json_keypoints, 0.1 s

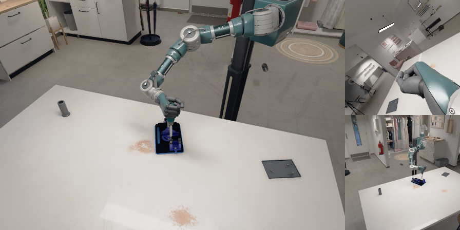R 56 -667 273, 82 56 -10, 57 -82 3, 0, tips 35 65 101, 20 39 66, 6 35 69, -9 29 67, -21 28 66. Base. Camera 549 -1209 886, -55 51 -66, 68 73 0
{"arm": {"points": [-42.3, -734.8, 285.4, 50.4, -659.0, 273.2, 61.8, -675.5, 273.7], "thumb": [34.8, 65.5, 101.2], "index": [20.3, 39.5, 66.4], "middle": [5.5, 35.4, 69.3], "ring": [-8.9, 29.4, 66.7], "little": [-20.7, 28.4, 66.1]}, "base": [0.0, 0.0, 0.000]}

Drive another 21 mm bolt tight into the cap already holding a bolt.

{"arm": {"points": [-39.8, -735.8, 286.5, 52.8, -660.0, 273.5, 64.2, -676.5, 274.0], "thumb": [34.0, 66.4, 100.5], "index": [19.6, 44.4, 57.4], "middle": [5.3, 43.2, 55.7], "ring": [-10.5, 43.3, 53.2], "little": [-20.6, 38.8, 44.1]}, "base": [0.1, 0.0, 0.000]}
